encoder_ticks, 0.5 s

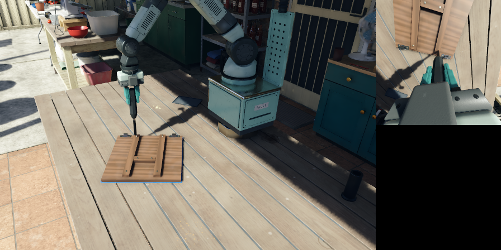R joints 24 36 15 106 -13 39 -85, 466 -131 206, 1 0 -100, 100 -10 1, 29. Camera 830 963 729, -43 -75 -49, -87 50 0
2316,2459,2216,3251,1897,2494,1077,29

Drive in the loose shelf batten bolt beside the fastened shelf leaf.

2316,2467,2216,3252,1898,2492,1076,0
